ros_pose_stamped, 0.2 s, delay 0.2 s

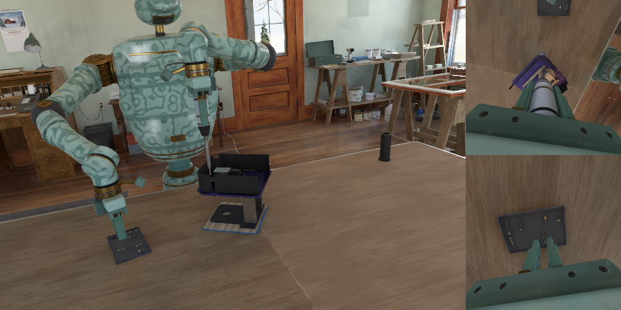R 560 -224 55, 4 4 -100, 95 31 5, 15. L 523 48 327, 1 0 -100, -100 -1 -1, 36. Base. Camera 1404 -89 537, -91 22 -34, 27 96 -9
right_pose: {position: {x: 0.5595, y: -0.2240, z: 0.0550}, orientation: {x: 0.586, y: 0.810, z: 0.027, w: 0.004}}
right_gripper: {position: 0.0148}
left_pose: {position: {x: 0.5230, y: 0.0483, z: 0.3274}, orientation: {x: -0.709, y: 0.705, z: -0.003, w: 0.002}}
left_gripper: {position: 0.0365}
base: {forward: 0.0000, left: 0.0000, turn_left: 0.000}

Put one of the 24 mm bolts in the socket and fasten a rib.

right_pose: {position: {x: 0.5613, y: -0.2267, z: 0.0332}, orientation: {x: 0.613, y: 0.790, z: 0.000, w: 0.003}}
left_pose: {position: {x: 0.5224, y: 0.0476, z: 0.3276}, orientation: {x: -0.709, y: 0.705, z: -0.003, w: 0.002}}
left_gripper: {position: 0.0264}
base: {forward: 0.0000, left: -0.0001, turn_left: 0.000}
